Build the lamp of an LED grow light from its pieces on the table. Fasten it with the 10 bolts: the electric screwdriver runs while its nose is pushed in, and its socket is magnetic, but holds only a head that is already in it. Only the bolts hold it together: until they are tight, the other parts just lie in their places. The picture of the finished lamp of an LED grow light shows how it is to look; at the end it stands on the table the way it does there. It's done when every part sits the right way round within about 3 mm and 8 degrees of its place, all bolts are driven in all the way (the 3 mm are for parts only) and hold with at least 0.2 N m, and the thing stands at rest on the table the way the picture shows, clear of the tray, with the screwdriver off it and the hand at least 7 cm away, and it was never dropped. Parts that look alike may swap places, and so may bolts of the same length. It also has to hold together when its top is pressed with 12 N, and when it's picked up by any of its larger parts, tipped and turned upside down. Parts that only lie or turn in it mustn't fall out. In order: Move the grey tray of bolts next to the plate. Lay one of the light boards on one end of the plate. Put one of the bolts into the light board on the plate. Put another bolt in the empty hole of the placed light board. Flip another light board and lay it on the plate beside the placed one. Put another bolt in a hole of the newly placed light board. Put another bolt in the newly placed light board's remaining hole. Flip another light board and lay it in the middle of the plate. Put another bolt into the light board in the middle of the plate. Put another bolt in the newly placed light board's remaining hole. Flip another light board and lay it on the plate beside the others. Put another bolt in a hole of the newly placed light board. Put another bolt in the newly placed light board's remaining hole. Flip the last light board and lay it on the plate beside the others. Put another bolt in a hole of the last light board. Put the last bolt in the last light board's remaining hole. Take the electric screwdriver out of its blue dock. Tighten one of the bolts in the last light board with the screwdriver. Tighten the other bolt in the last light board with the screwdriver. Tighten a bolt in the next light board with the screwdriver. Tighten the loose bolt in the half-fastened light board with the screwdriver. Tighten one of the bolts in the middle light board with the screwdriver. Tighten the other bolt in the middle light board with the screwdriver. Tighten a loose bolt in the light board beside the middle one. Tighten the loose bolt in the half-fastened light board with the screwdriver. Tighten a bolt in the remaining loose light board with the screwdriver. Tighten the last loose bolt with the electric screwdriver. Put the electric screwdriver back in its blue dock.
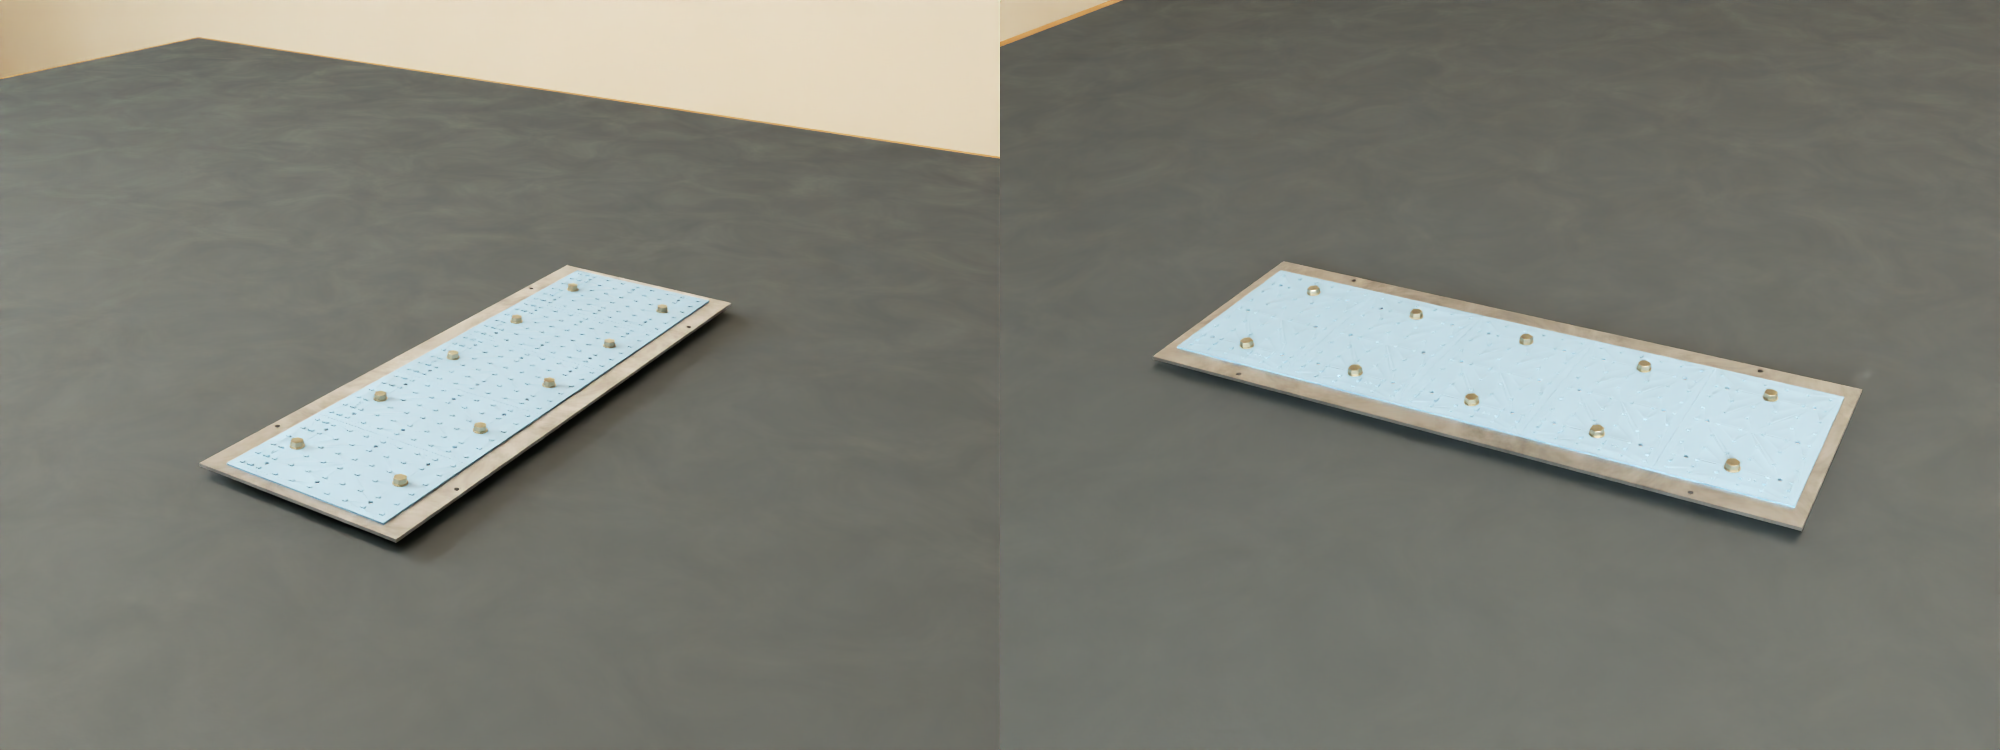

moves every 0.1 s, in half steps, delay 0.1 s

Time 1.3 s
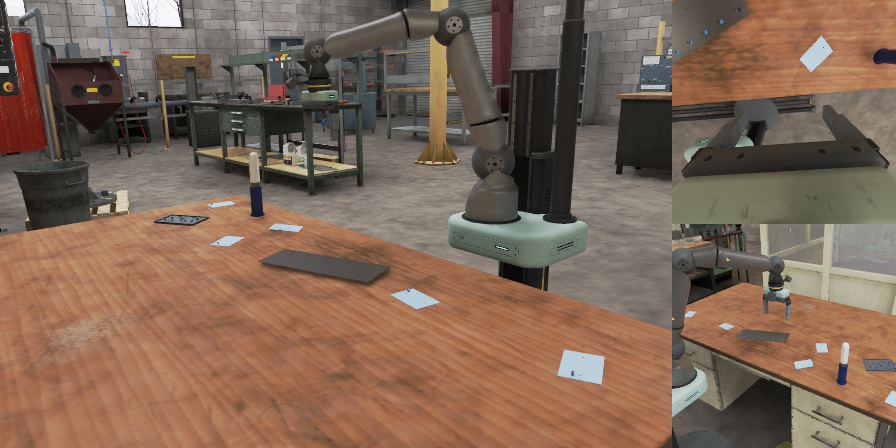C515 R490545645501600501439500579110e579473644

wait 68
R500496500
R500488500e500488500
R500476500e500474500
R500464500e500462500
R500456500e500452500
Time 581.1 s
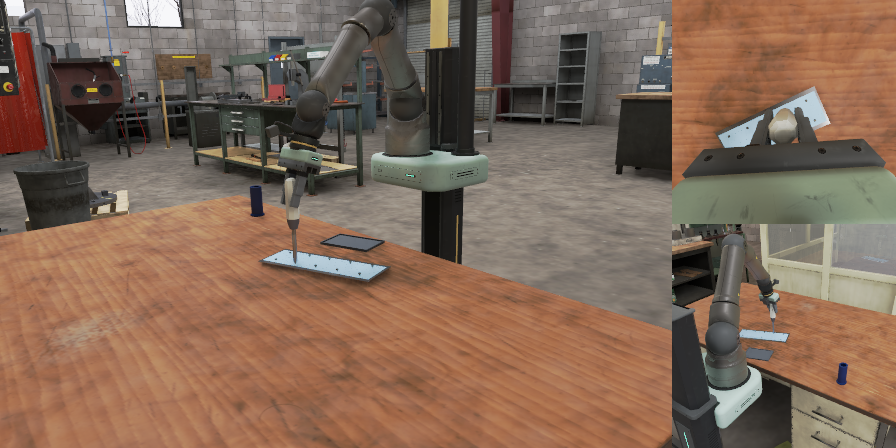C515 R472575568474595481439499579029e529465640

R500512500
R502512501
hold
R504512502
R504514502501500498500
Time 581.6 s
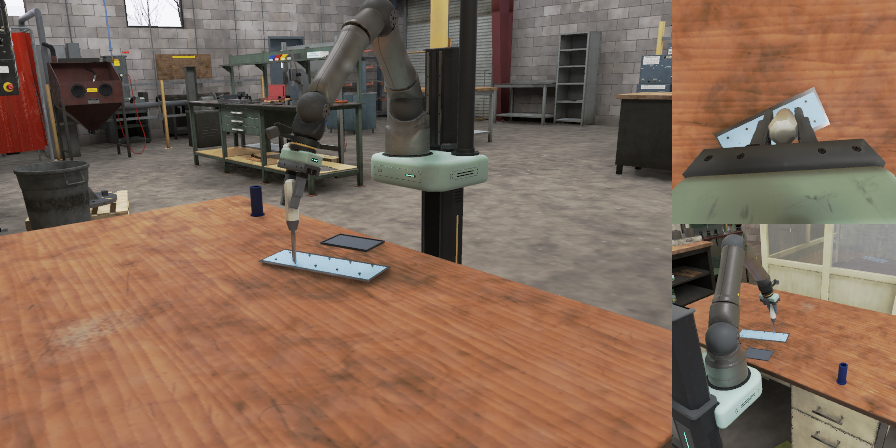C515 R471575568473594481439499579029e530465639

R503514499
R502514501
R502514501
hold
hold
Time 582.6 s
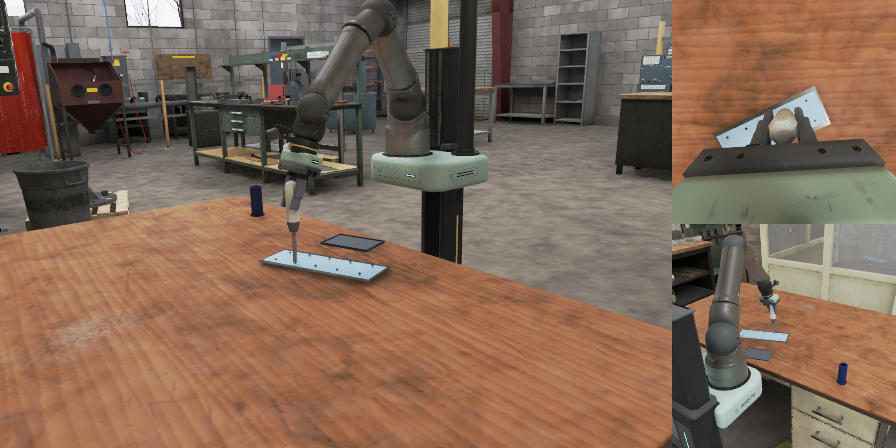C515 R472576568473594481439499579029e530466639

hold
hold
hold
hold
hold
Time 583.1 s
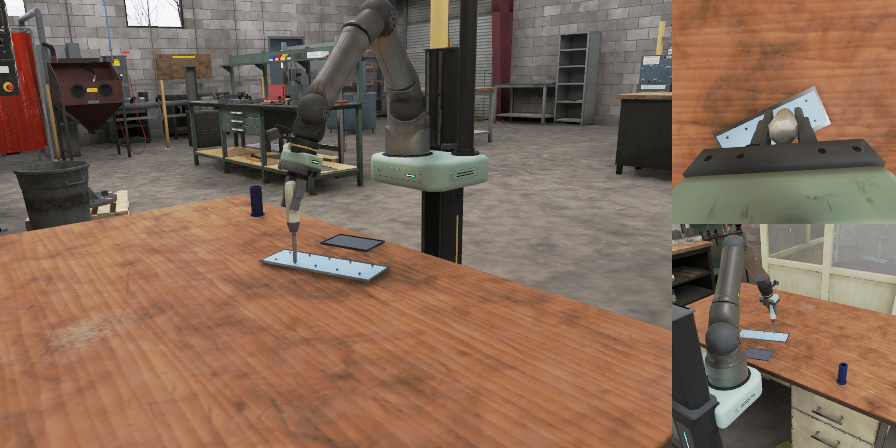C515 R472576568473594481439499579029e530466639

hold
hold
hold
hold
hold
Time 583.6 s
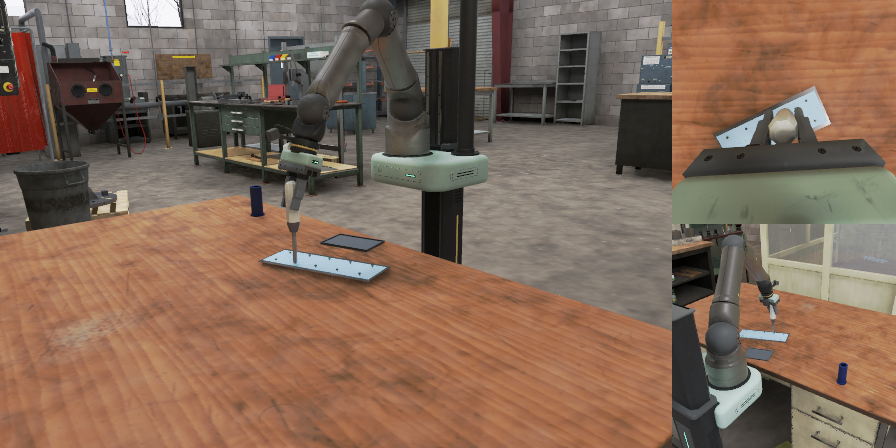C515 R472576568473594481439499579029e530466639

hold
hold
hold
hold
hold
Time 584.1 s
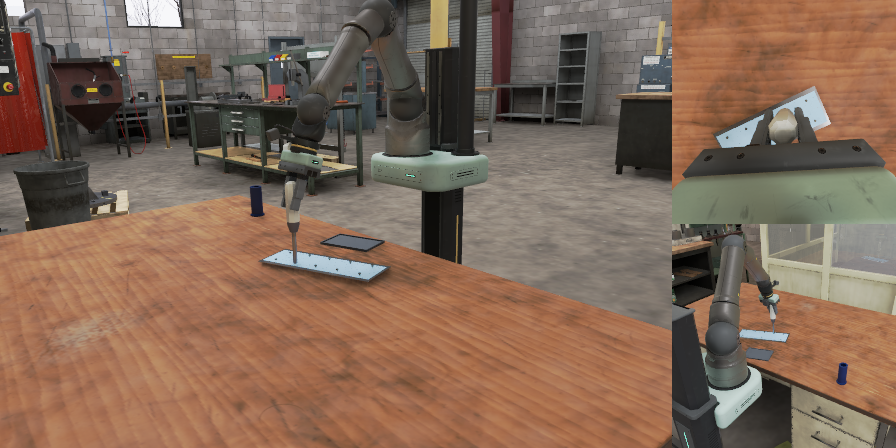C515 R472576568473594481439499579029e530466639

hold
hold
hold
hold
hold
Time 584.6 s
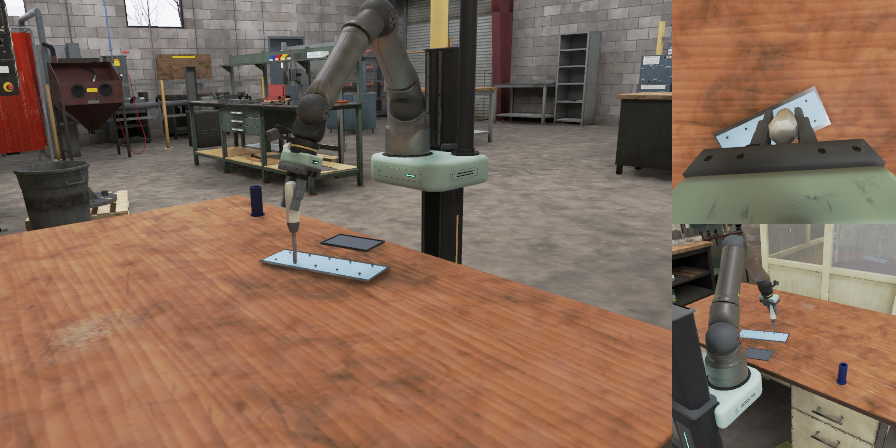C515 R472576568473594481439499579029e530466639

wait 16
R502504501500496500500
R502500501500494500500
R502498501500492500500
R500498500501494498500
R500494500501496498500
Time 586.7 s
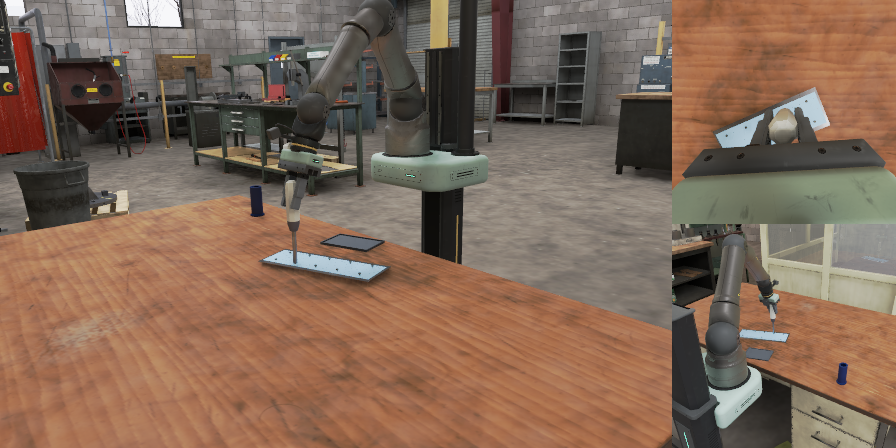C515 R472576568474594479435499576029e528465640

R503488499
R503482499
R500482500
hold
hold
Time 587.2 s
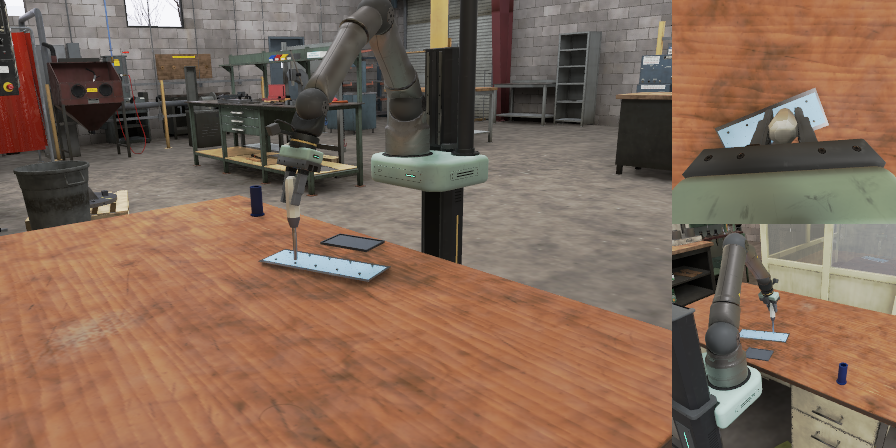C515 R472573568475595479434499575029e528463641

hold
hold
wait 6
R503498503
R506496511500504500500
R513494521500506500500
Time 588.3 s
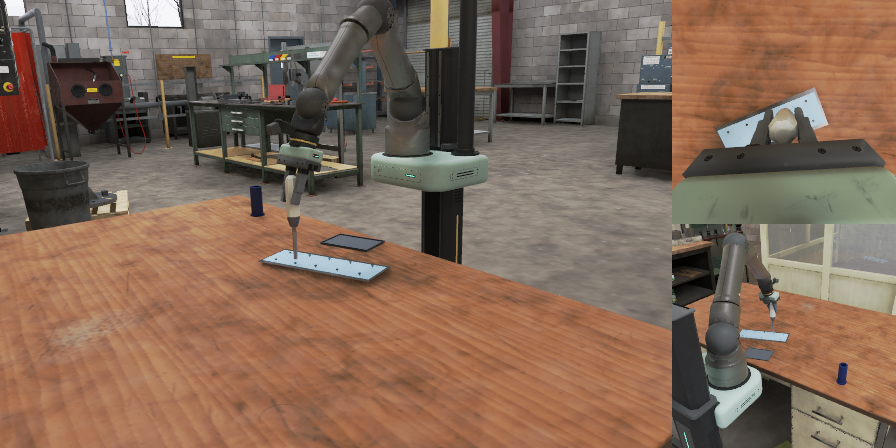C515 R472573569475595480435499576029e529463642

R523494532500506500500
R527496540500506500500
R522498540500504500500
R519500532500502500500
R515500522
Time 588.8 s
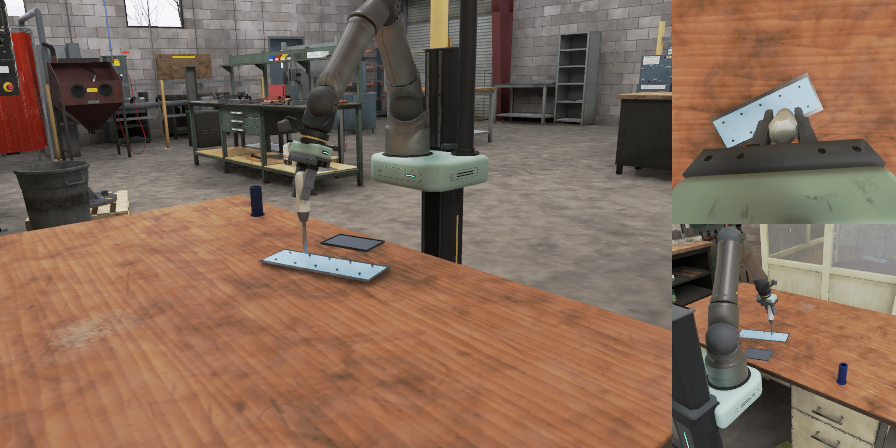C515 R478572578474594480439499579029e534457646

R510500513
R504500506
hold
hold
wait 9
R500502500
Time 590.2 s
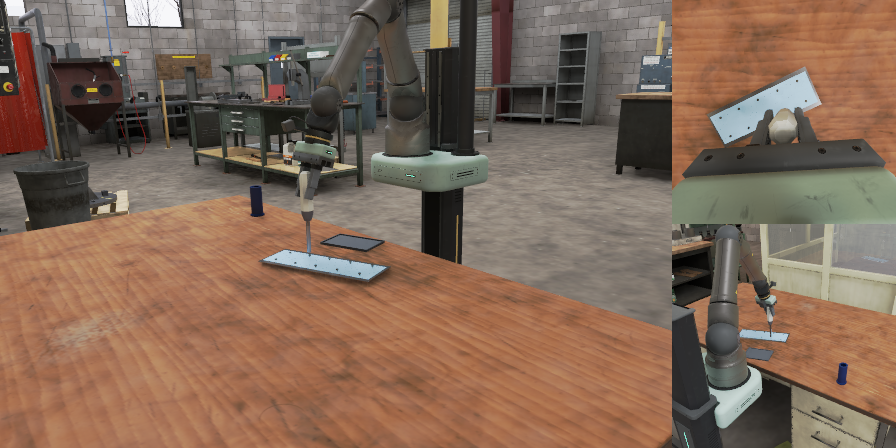C515 R479573580474594481439499579029e535456647

R502508501
R502508501
R502506501
R502506501
R499508502
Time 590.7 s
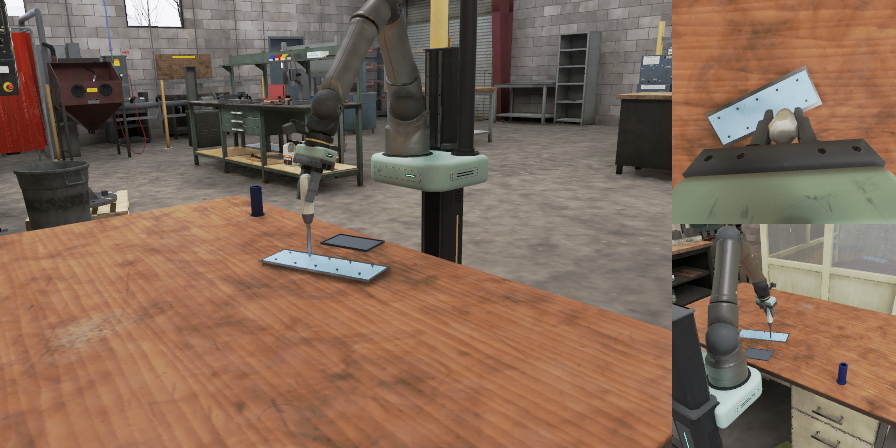C515 R480575580473594481439499579029e535457646

R499508502
R499510502
R501512503
R501512503
hold
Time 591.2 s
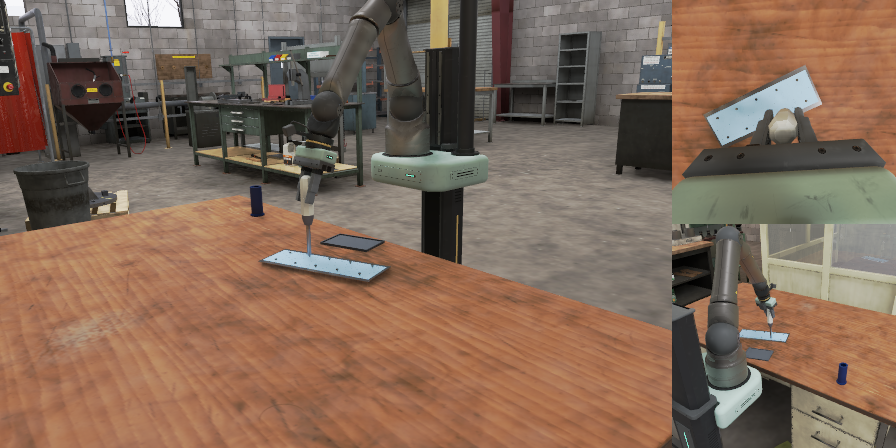C515 R480576581473594480439499579029e535457645

R501512503
R502512501
R502512501
hold
hold
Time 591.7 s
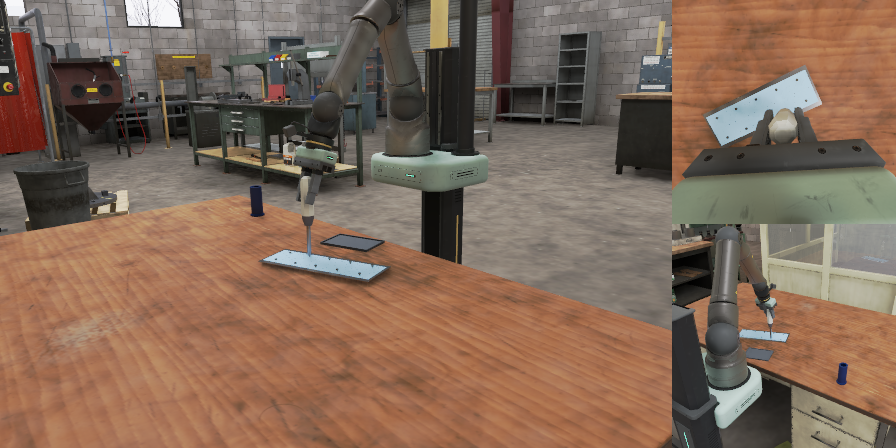C515 R480576581473594480439499579029e535457645

hold
hold
hold
hold
hold
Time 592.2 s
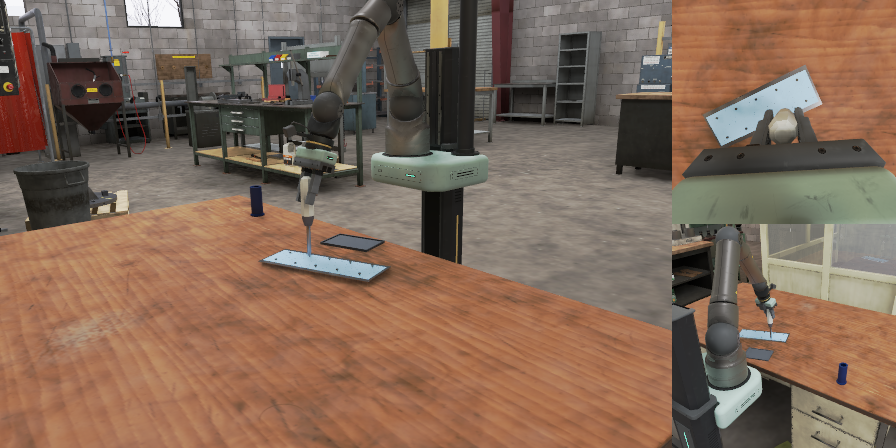C515 R480576581473594480439499579029e535457645

hold
hold
hold
R502510501
hold
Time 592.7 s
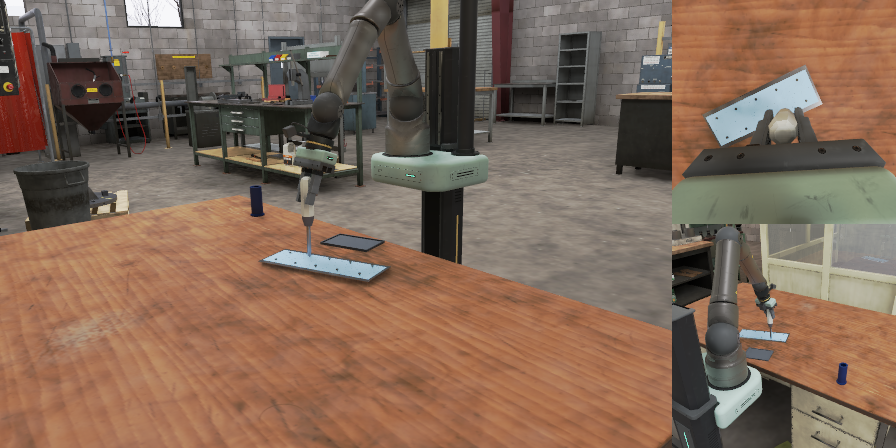C515 R480576581473594480439499579029e535457645

hold
hold
hold
hold
hold
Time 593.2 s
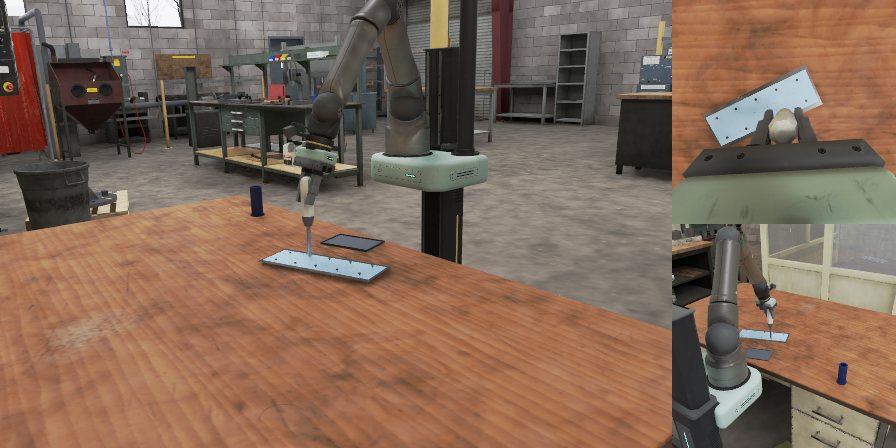C515 R480576581473594481439499579029e535457645

hold
hold
hold
hold
hold
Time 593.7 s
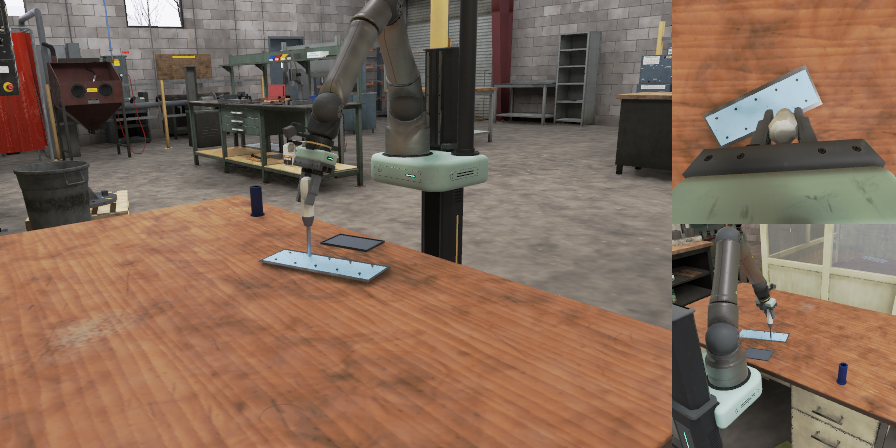C515 R480576581473594481439499579029e535457645

hold
hold
hold
hold
hold
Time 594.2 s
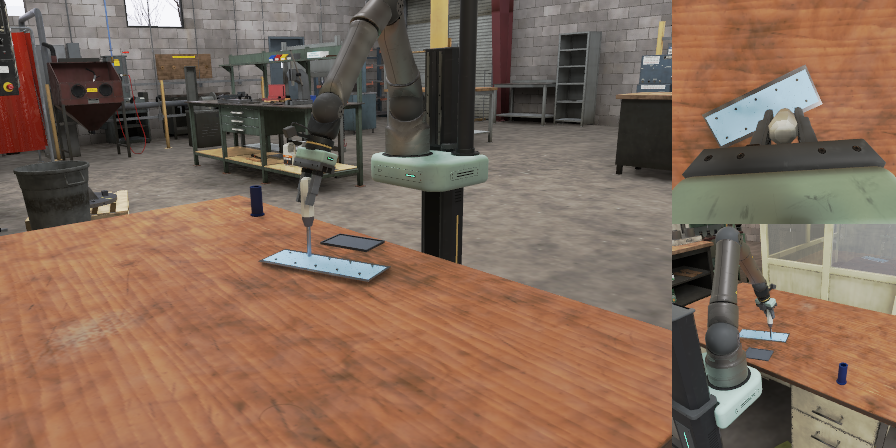C515 R480576581473594480439499579029e535457645

hold
hold
hold
hold
hold
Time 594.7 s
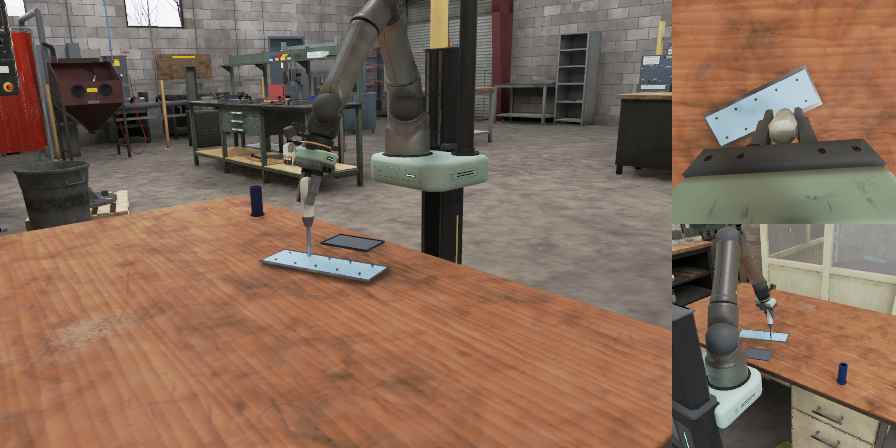C515 R480576581473594480439499579029e535457645

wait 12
R502506501501498498500
R502500501501496498500
R502498501501494498500
R502500501500492500500
R502496501
R502490501501498498500
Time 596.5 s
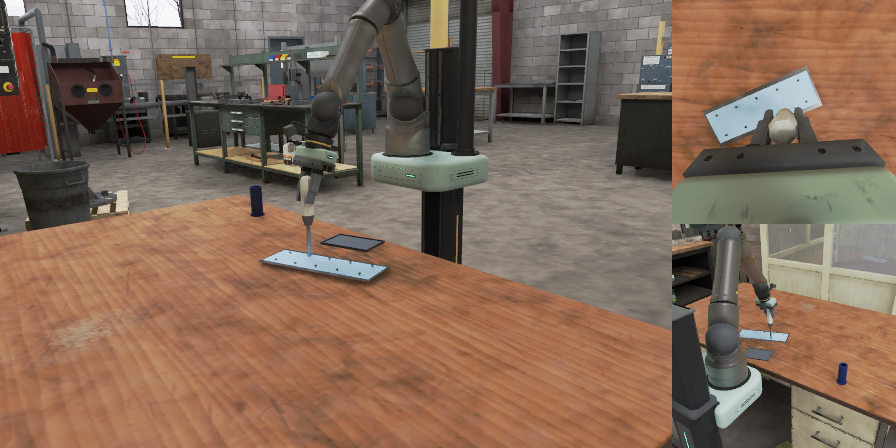C515 R480576581474594479435499576029e534456646

R502484501
R502482501
R498488499
R498494499
hold
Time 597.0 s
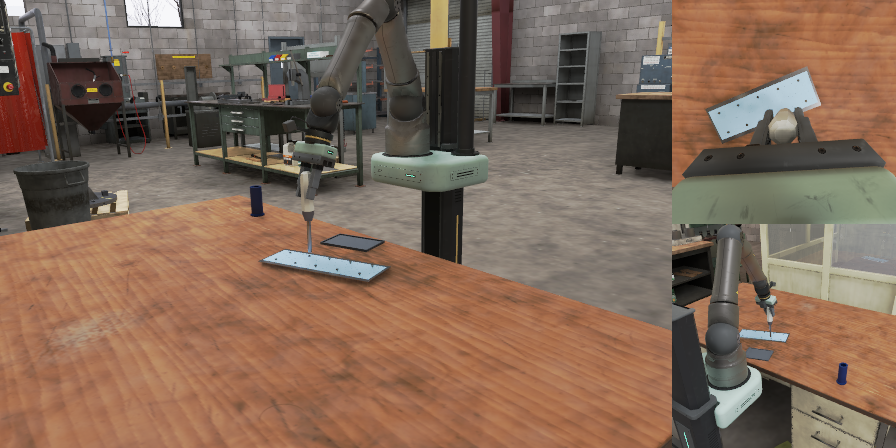C515 R480573581475595479434499575029e534455648

hold
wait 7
R505498498
R512496492500504500500
R522496485500506500500
R531498478500506500500
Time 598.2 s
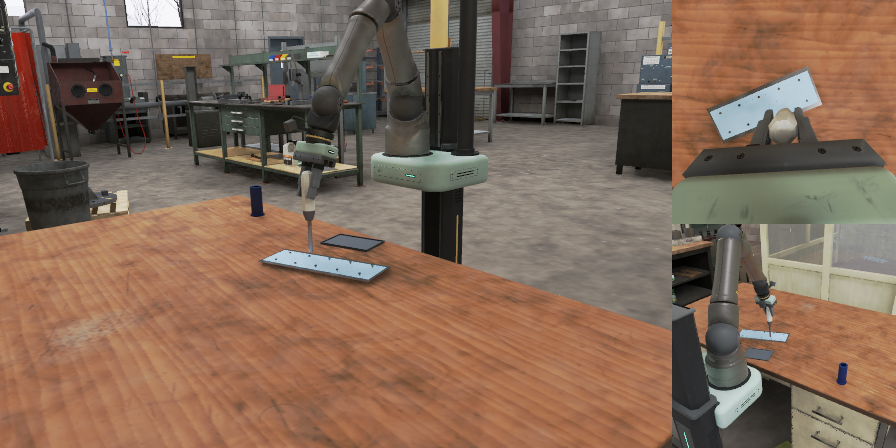C515 R482572579474595480436499577029e536455647

R539498475500506500500
R539500475
R532500481500502500500
R523500488
R513500495
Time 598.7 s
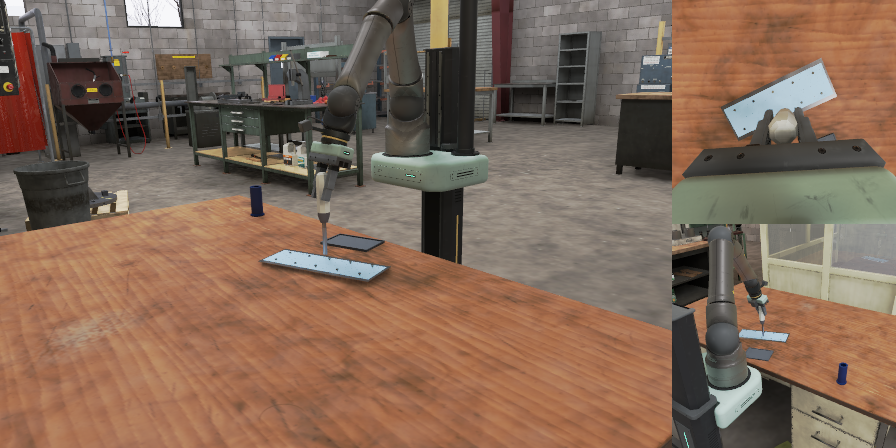C515 R491572574474595481439499579029e543457643

R505500498
hold
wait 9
R500500500
R503504499
R503508499
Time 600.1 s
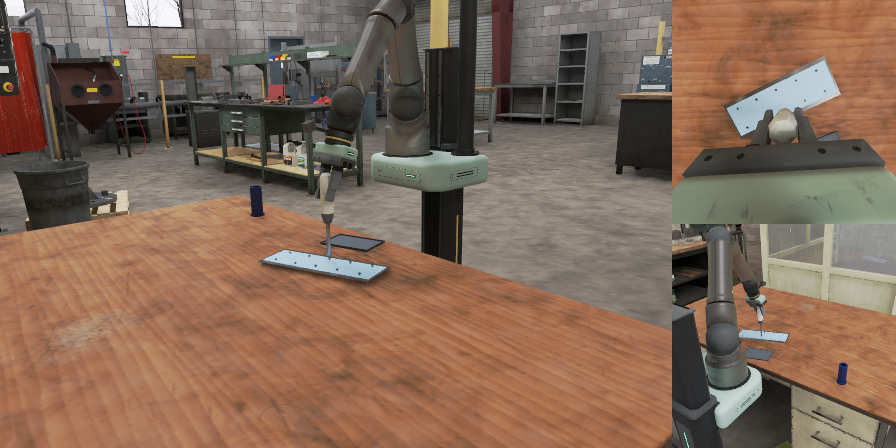C515 R492573573474595481439499579029e543457643

R503506499
R500504500
R500506500
R500510500
R500512500
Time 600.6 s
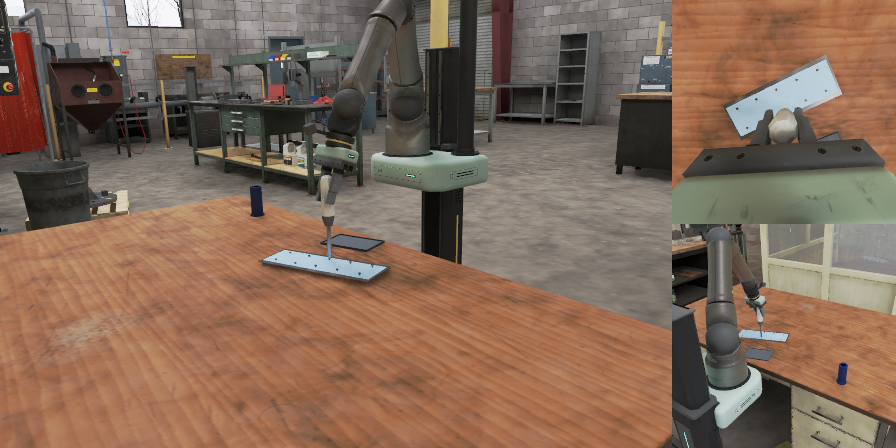C515 R492575573474595481439499579029e543458642

R500512500
hold
R502510501
hold
R502512501
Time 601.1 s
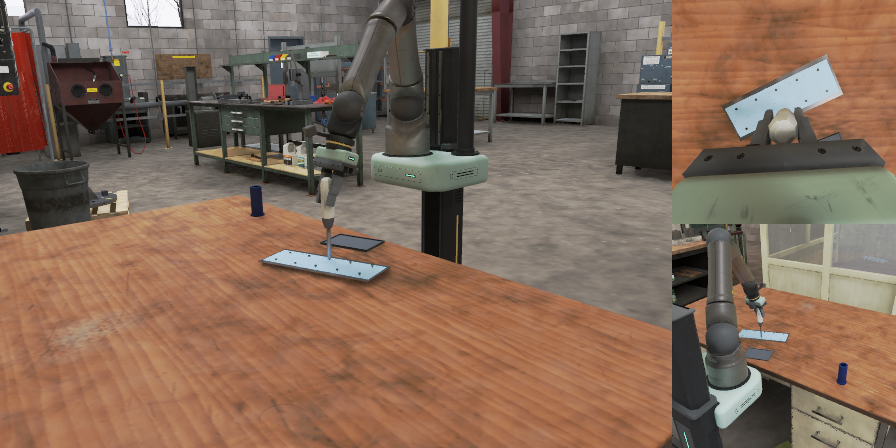C515 R492576573473594481439499579029e543458641

hold
hold
hold
hold
hold
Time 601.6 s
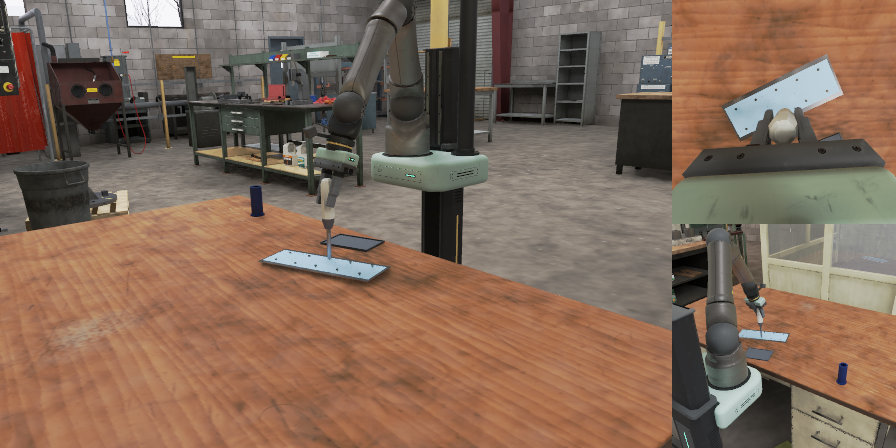C515 R492576573473594481439499579029e543459641

hold
hold
hold
hold
hold
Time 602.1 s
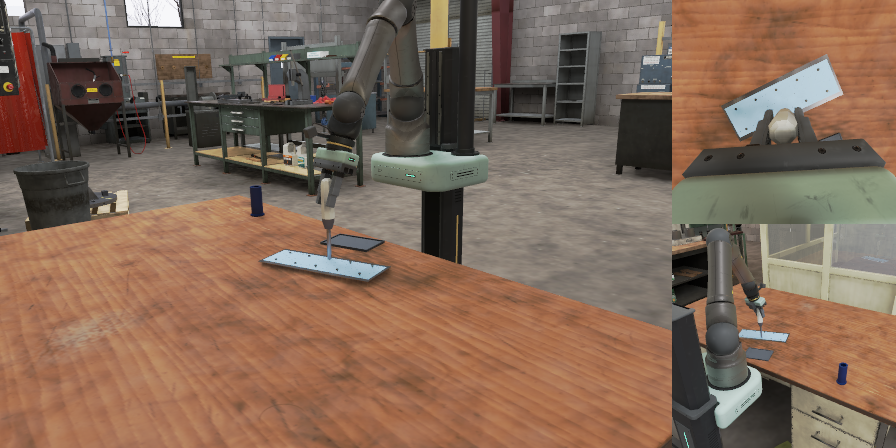C515 R492576573473594481439499579029e543459641

hold
hold
hold
hold
hold
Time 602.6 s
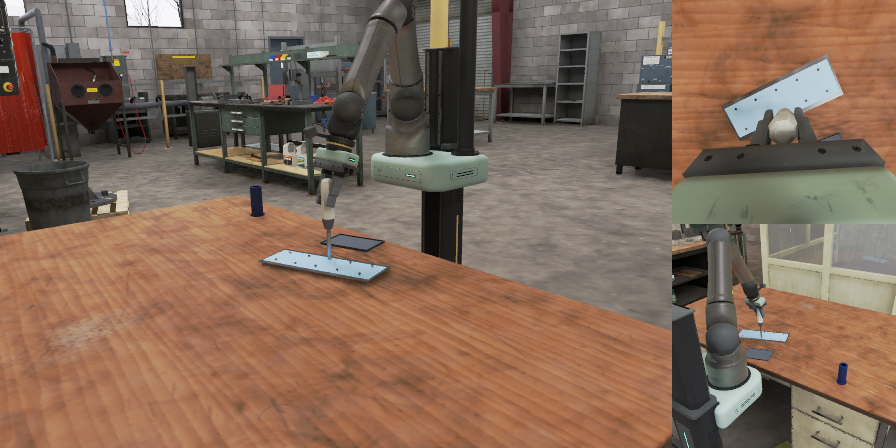C515 R492576573473594481439499579029e543459641

hold
hold
hold
hold
hold
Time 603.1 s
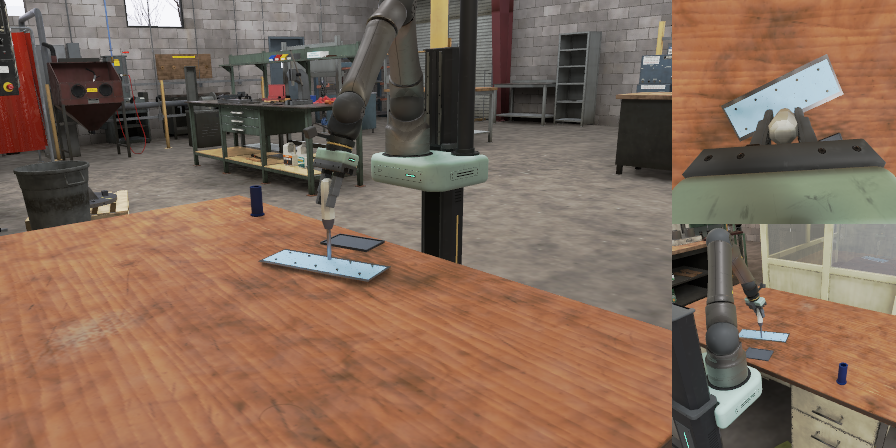C515 R492576573473594481439499579029e543459641

hold
hold
hold
hold
hold
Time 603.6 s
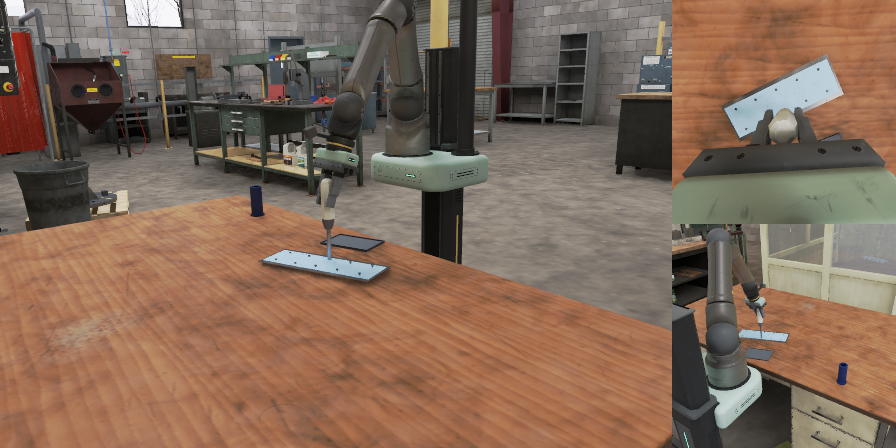C515 R492576573473594481438499579029e543459641

hold
hold
hold
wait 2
R501504498500496500500
R501500498500492500500
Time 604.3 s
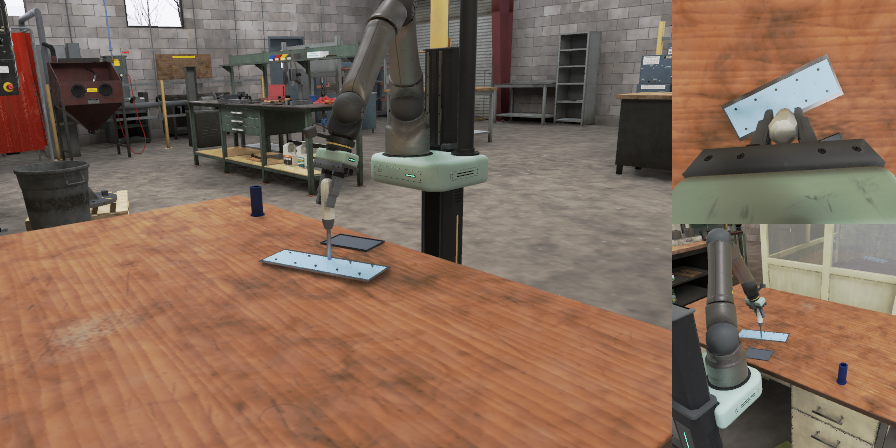C515 R492576573473594481438498578029e543458641

R500498500498492499500
R500496500498494499500
R502492501
R502486501
R502482501
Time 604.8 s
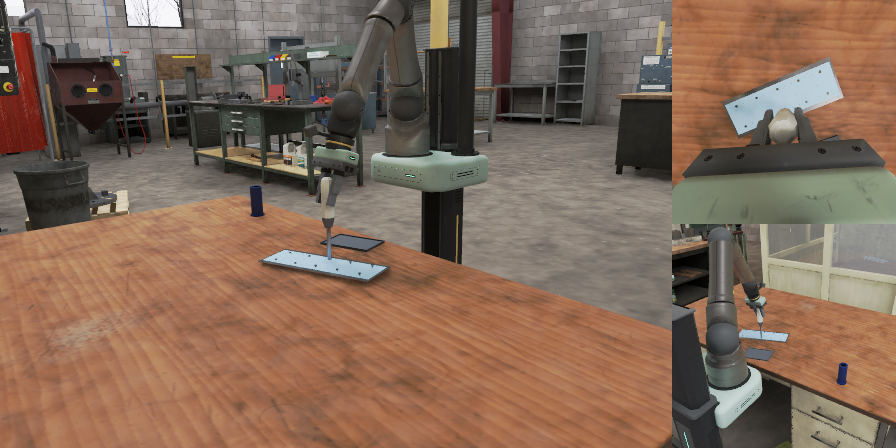C515 R492574573474594479434499576029e542457643

R500486500
hold
hold
hold
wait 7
R497498497
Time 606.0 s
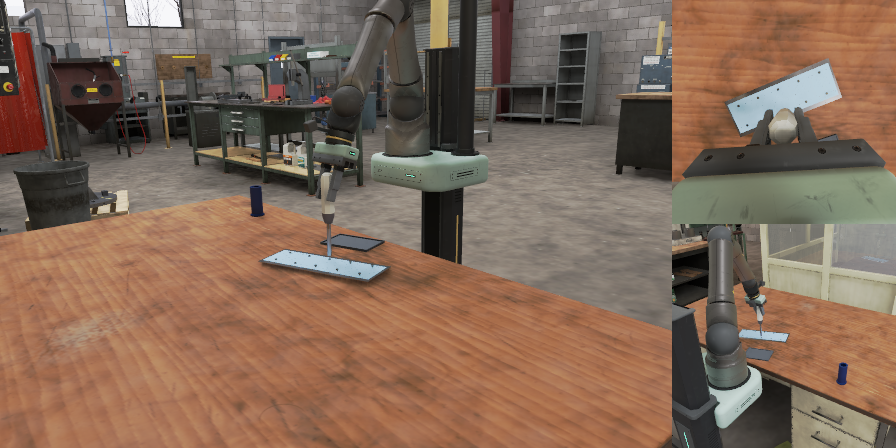C515 R492573573474594479435499576029e542456644

R492496488500504500500
R486494477500506500500
R480492465500506500500
R474494459500506500500
R474500459500504500500
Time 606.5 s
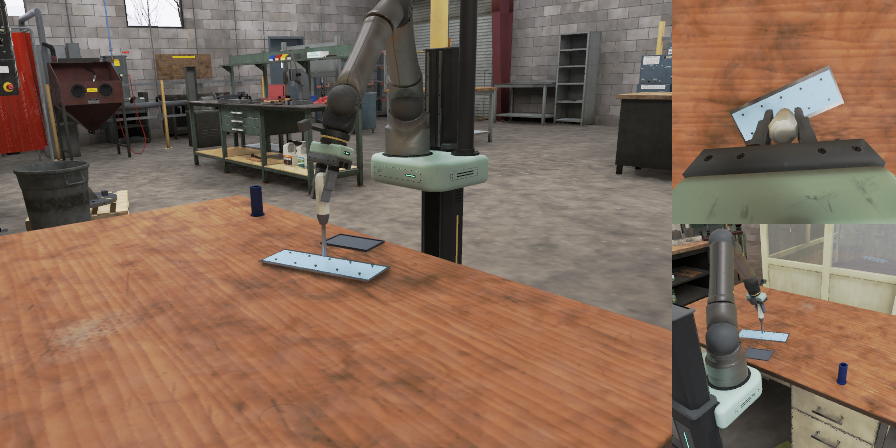C515 R488572565474594481438499579029e540461640

R480504465
R488502477
R494500489
hold
hold
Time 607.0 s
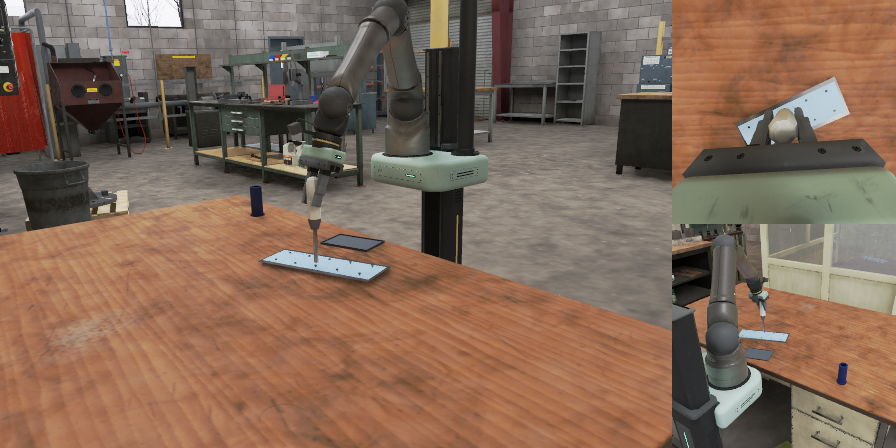C515 R485573560473594481439499579029e538465636

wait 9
R502500501
R502506501
R502508501
R499508502
R499506502
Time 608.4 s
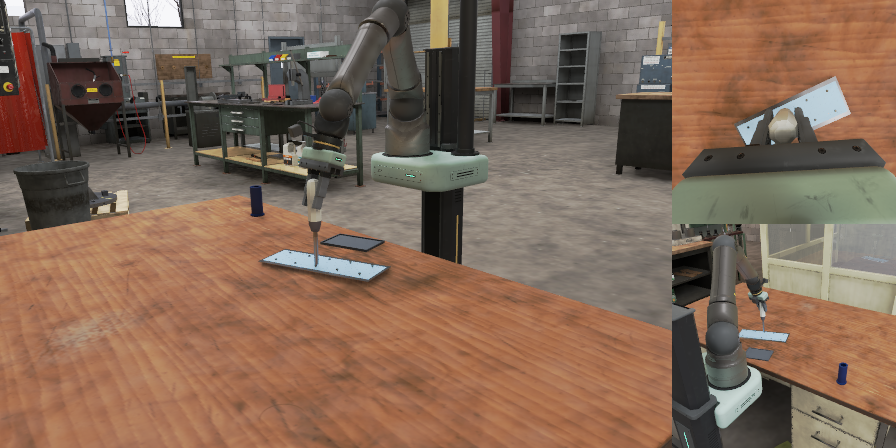C515 R485574560473594481439499579029e538466636

R499506502
R499510502
R499512502
R499512502
R499514502
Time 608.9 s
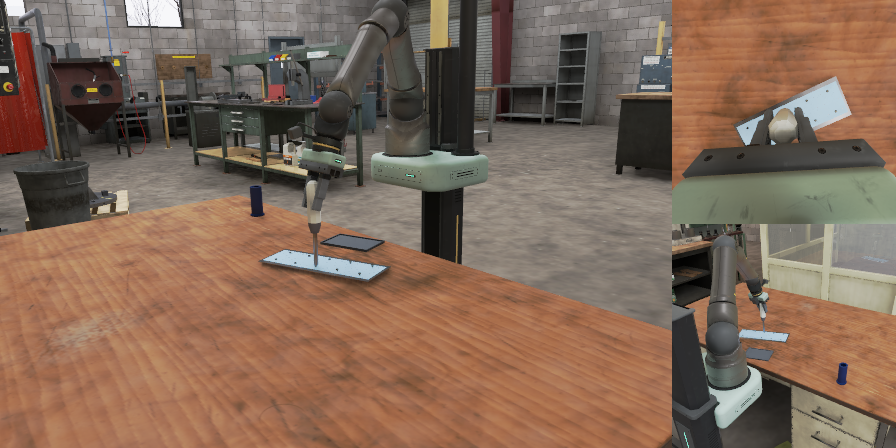C515 R484575560473594480439499579029e538466636

R501514503
R504514502
hold
hold
hold
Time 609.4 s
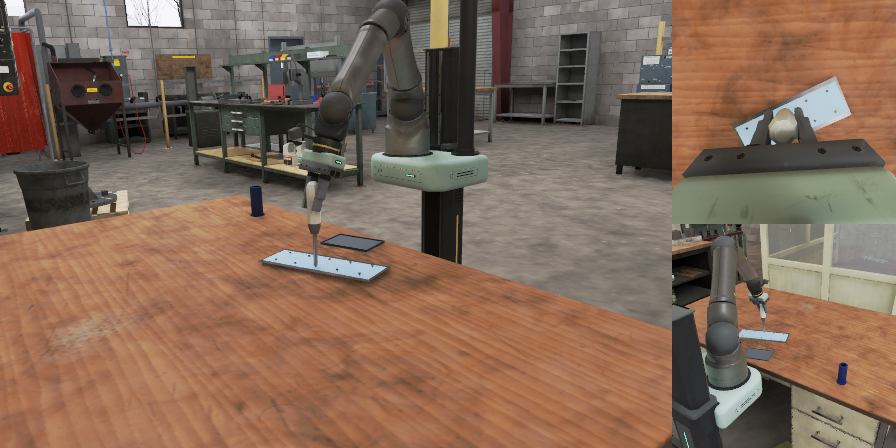C515 R484576560473594480439499579029e538467635

hold
R502510501
hold
hold
hold
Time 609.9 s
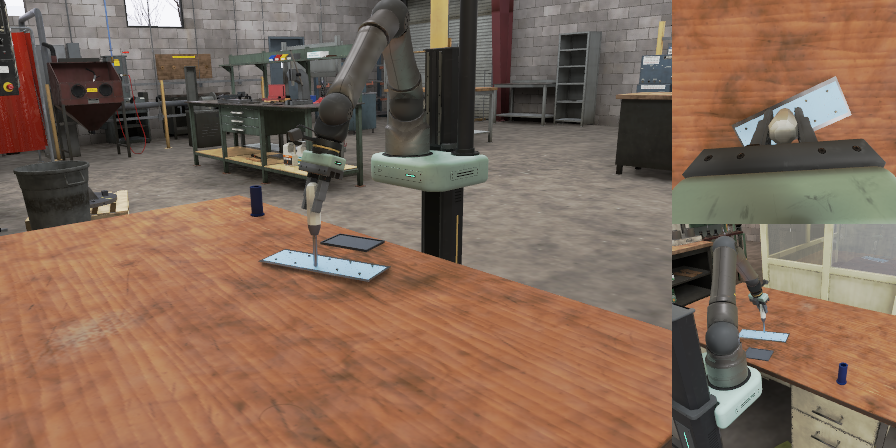C515 R484576560473594480439499579029e538467635

hold
hold
hold
hold
hold
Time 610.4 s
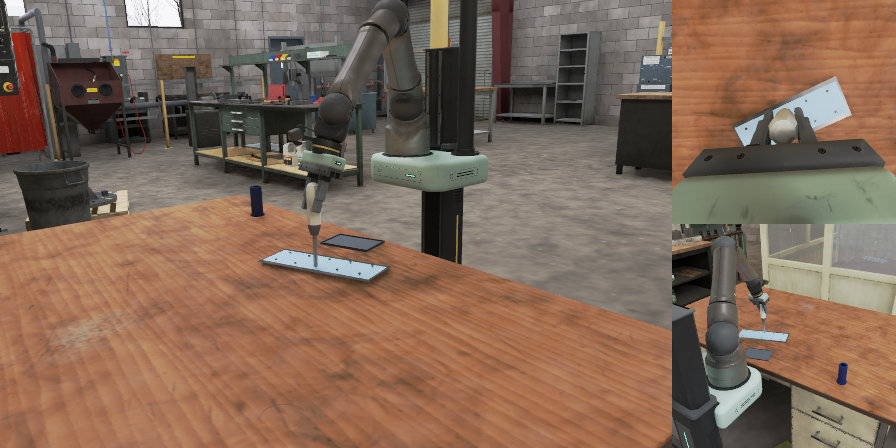C515 R484576560473594480439499579029e538467635

hold
hold
hold
hold
hold
